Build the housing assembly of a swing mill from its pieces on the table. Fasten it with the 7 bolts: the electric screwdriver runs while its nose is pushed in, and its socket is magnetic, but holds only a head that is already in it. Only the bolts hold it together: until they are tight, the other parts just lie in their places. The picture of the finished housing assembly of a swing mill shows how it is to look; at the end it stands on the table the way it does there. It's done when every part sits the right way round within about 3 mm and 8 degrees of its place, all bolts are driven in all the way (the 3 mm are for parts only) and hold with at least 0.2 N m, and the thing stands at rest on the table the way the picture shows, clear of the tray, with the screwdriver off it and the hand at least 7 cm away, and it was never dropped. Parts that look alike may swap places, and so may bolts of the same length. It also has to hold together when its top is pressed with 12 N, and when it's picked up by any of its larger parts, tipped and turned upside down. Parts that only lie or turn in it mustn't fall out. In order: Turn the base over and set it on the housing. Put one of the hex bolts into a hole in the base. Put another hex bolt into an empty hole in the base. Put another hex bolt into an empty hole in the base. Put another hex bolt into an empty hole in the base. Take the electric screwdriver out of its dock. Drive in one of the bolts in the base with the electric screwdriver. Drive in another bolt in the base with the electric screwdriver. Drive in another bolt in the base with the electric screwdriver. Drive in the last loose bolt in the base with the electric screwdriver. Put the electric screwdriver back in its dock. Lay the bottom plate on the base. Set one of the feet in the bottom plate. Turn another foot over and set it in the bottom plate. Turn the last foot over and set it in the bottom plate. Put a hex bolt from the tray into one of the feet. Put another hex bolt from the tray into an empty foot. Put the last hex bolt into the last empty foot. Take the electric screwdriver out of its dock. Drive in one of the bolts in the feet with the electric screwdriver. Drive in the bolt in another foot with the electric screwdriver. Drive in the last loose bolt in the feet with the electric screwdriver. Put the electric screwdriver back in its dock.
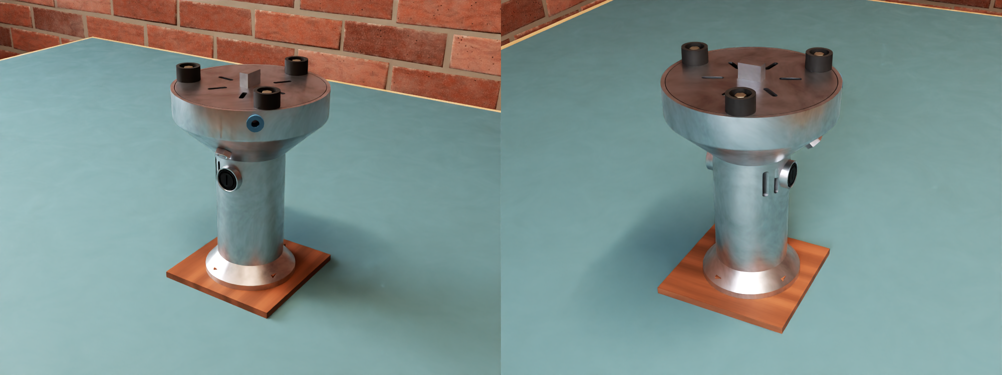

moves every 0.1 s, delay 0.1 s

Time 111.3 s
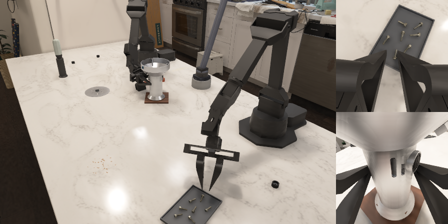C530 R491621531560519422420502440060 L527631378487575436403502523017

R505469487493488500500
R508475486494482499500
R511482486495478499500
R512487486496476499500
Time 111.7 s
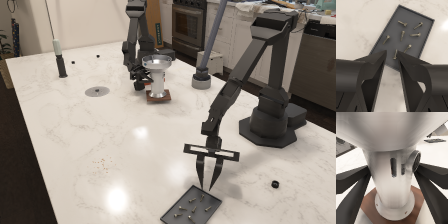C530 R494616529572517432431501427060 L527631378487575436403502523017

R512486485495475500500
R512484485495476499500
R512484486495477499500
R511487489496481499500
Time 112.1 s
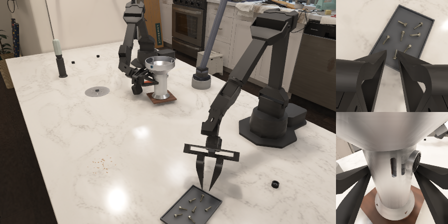C530 R498616525587516453452501412060 L527631378487575436403502523017

R509490492496486500500
R507492494496491499500
R505492495496495499500
R503491496
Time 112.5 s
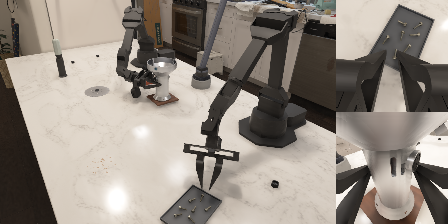C530 R500618524592517464463500407060 L527631378487575436403502523017

R502489496496499499500
R501495499497499500500
R501504501499499500500
R501506502500499500500
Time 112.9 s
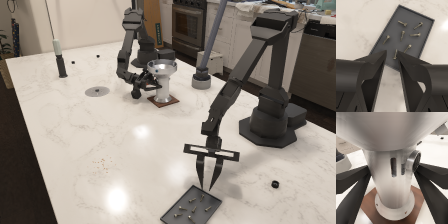C530 R500620525592517465464500407060 L527631378487575436403502523017

R501506502
R501505502500498501500
hold
hold
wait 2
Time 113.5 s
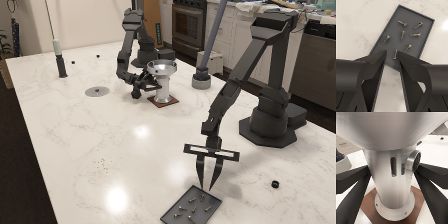C530 R500620524592516465464501407060 L527631378487575436403502523017

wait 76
L497496498
L495499497499499501500
L492502496498498501503
L490506495498497500500
L489506496
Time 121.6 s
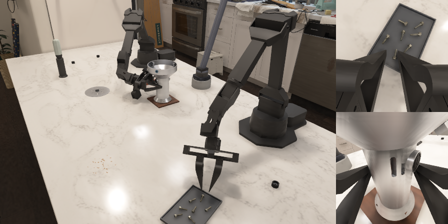C530 R500620524592516465464501407060 L527632377488575435402502521020

L491506496498499500496
L493504497
L494502497499500501500
hold
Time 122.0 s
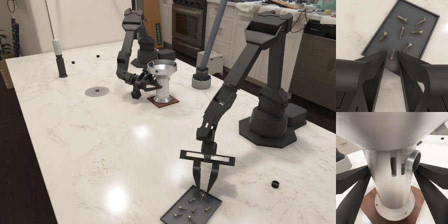C530 R500620524592516465465501407060 L525635377489575435402503519016

hold
L495496498499501502500
L495496498
hold
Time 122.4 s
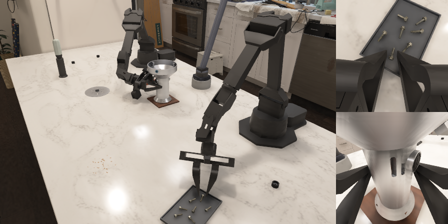C530 R500620524592516465465501407060 L525636377489575435402502519016

hold
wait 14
L499498499
L501501500500500500500
L503502501501499500500
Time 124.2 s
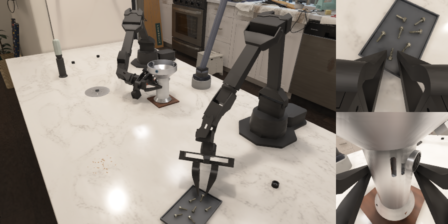C530 R500620524592516465465501406060 L524635377488575435402502520016

L503503501501500500484
hold
hold
hold
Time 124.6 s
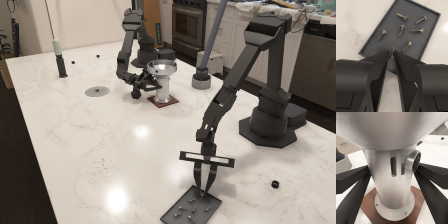C530 R500620524592516465465501406060 L525636377488575435402502519008

hold
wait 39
L499492499499499501500
L495480497497499503500
L495470499496500504500
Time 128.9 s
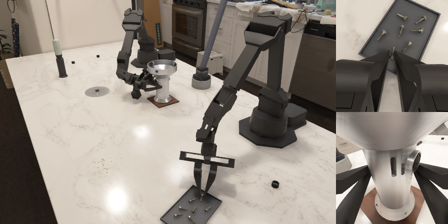C530 R500620524592516465465501406060 L525636377488575435402502520008

L495462502495501505500
L494452511493506504500
L494446523491512500500
L492443536489519493500
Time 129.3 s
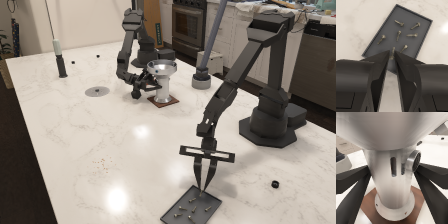C530 R500620524592516465465501406060 L524629379486573433403502522008

L489442547488525488500
L487446555487530484500
L487451560486533482500
L487455563486534482500
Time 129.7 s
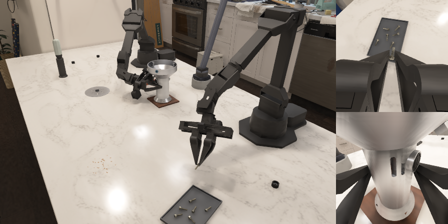C530 R500620524592516465465501406060 L521615392478568430414521547008

L486458564486535482500
L486460566487535482500
L486462567487535482500
L485463568486536483500
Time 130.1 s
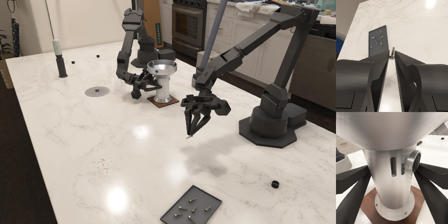C530 R500620524592516465465501406060 L518606409468565431441543568008

L484462567486536484500
L483461568486536485500
L482462568487536485500
L482468570486535483500
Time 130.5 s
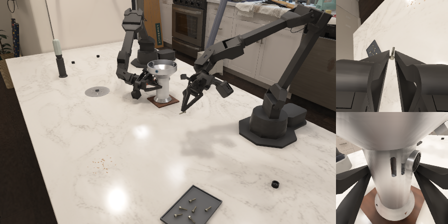C530 R500620524592516465465501406060 L513598430456564437483563575008

L481475572486535481500
L481479573485535480500
L482483573484535479500
L482483573484534479500
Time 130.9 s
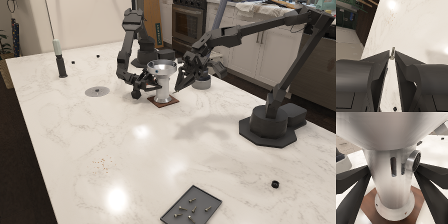C530 R500620524592516465465501406060 L508591451448565445526574563008

L482483573484534479500
L482484575484533479500
L482487577484533479500
L482490577484532480500
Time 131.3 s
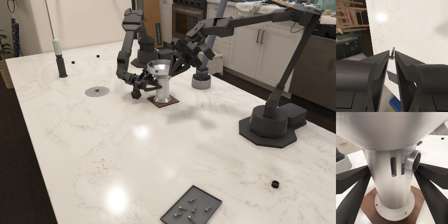C530 R500620524592516465465501406060 L503587473445569453563571531008

L481492576484531480500
L481495574485530480500
L481498573485530479500
L481506571486528480500
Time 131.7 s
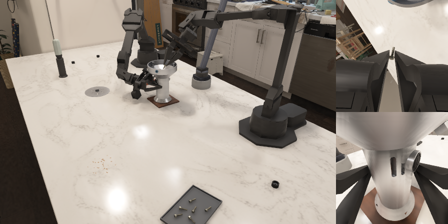C530 R500620524592516465465501406060 L497585498448575459584553488008

L481515569487524482500
L483525558490518486500
L486531544492511490500
L490529528495506493500
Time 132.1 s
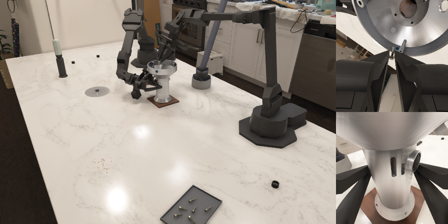C530 R500620524592516465465501406060 L492591518453579461586531460008

L494520516497502496500
L496509508
hold
hold
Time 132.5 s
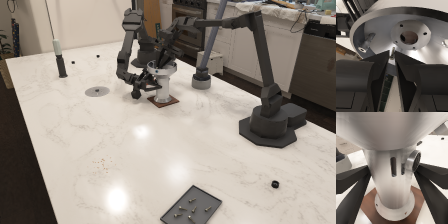C530 R500620524592516465465501406060 L490599523457580458587524456008

hold
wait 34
L499496500500501501500
L498499497499501501500
L498502496498501501500
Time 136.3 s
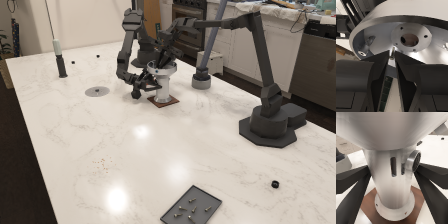C530 R500620524592516465465501406060 L490600523457580458587524456008

L498503495497501501500
L498503496
hold
L498501499499501501500
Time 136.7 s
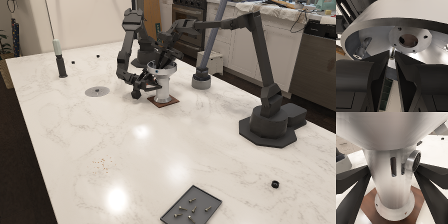C530 R500620524592516465465501406060 L490601522456579457586523455008

L498501499
L499502500500501500500
L500501501501500500500
L500500501501500500500
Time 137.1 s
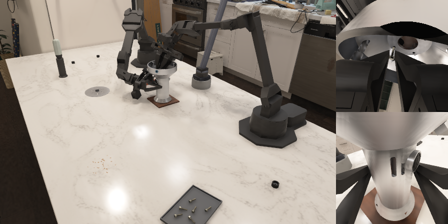C530 R500620524592516465465501406060 L489602522456579456586522454008

L499500500
L498500500500501501500
hold
L499499499
L499498498499500501500
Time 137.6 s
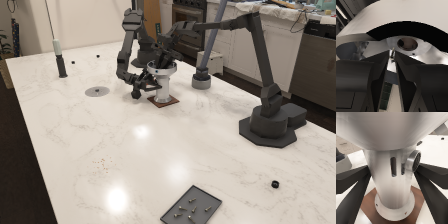C530 R500620524592516465465501406060 L489603522456579456586522454008

L500497497
L501497498499499500500
L501496499500499500500
L501494501501499500500
L500494502502499500500
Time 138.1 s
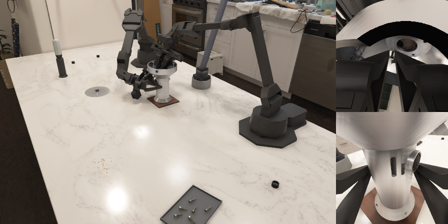C530 R500620524592516465465501406060 L490603522456578456586522454008

L499494503503499501500
L498494504
L497494504502501502500
L496495503501501502500
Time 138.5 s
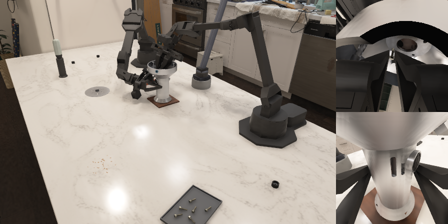C530 R500620524592516465465501406060 L490603522457579456586522454008

L497496501500502502500
L498497499499501502500
L499497498
L500497498499500501500
L501497499500500500500
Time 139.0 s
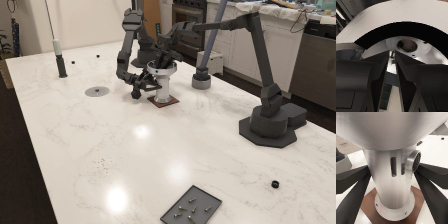C530 R500620524592516465465501406060 L489604522456578456586522454008

L501497500
hold
hold
L500497499
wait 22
L500497499
hold
hold
hold
hold
hold
hold
hold
hold
hold
hold
hold
hold
hold
hold
hold
hold
hold
hold
hold
hold
L500494499501500501500
L499489500502500502500
L499485500502500503514
L499485500502500503504
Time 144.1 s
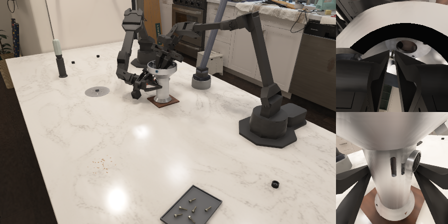C530 R500620524592516465465501406060 L490604522457579456586521453013

hold
hold
hold
hold
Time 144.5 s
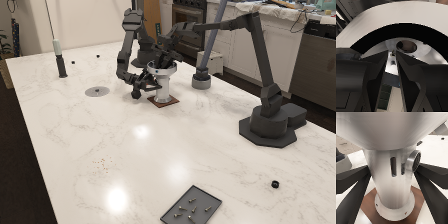C530 R500620524592516465465501406060 L490604522457579456586521453012

L499482501
L500475502503500504500
L502468503504500505500
L504461505
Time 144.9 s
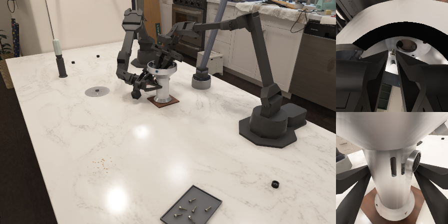C530 R500620524592516465465501406060 L490604522457578456586521454012

L507454505505500505500
L507449503506500506500
L507447494508497508500
L507448476510490511500
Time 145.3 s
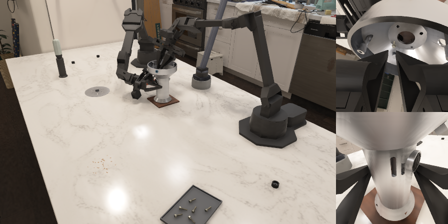C530 R500620524592516465465501406060 L491597523456578456586523454012

L507452459513482515504
L508459443515473517500
L508466436516468519500
L509474432516465520500
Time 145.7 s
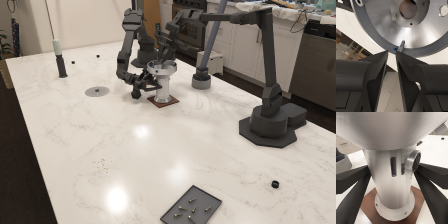C530 R500620524592516465465501406060 L494588509456578455590540480012

L509481431516464520505
L510487431515464520500
L510491431513463520500
L510493432512463520500
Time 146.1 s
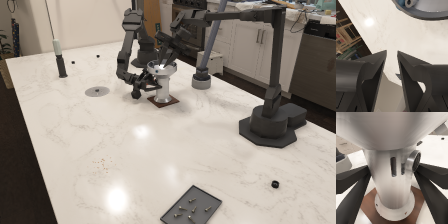C530 R500620524592516465465501406060 L496587489460577450580556522017

L511494433511462520500
L511494434511462520500
L511495435510462520503
L511496435509462521500
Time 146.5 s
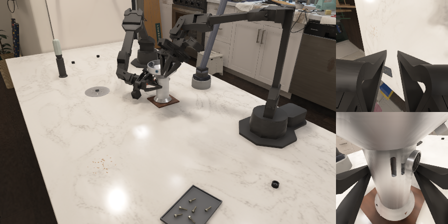C530 R500620524592516465465501406060 L499589472468576444556563554019

L511498436508462521496
L511499436507462521500
L510502438505462520500
L510508439504462518500
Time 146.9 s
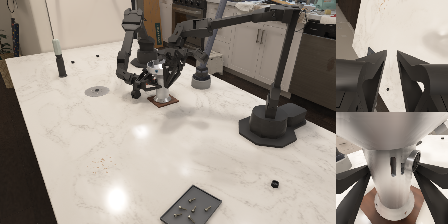C530 R500620524592516465465501406060 L502592451480576438510565575016

L510512440503462518500
L511515440502462517500
L510515440501462517500
L509511439500462519500
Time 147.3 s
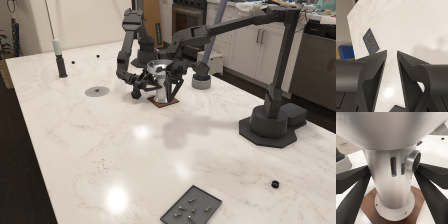C530 R500620524592516465465501406060 L505596433492575434466560572016

L508510439499462520504
L507510439498462520500
L507512440498462520497
L507513439497462521500
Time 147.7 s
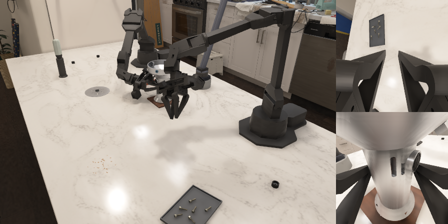C530 R500620524592516465465501406060 L508600417504574433432551553020

L507514439496462521500
L508515438495462521500
L508516439494463521500
L508517439493463522500
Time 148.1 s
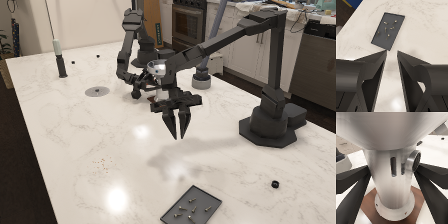C530 R500620524592516465465501406060 L510606400516574435408534517017

L507519439492464522500
L507521439491464522500
L507523438491466520500
L507526439492469517500
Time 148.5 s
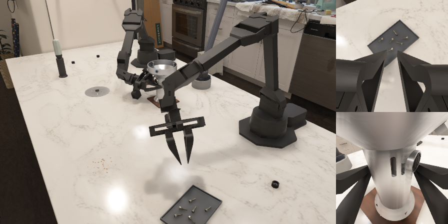C530 R500620524592516465465501406060 L513614382525574438404512476017

L507528442494475512500
L506530451496482506500
L504528462498489502500
L501520474
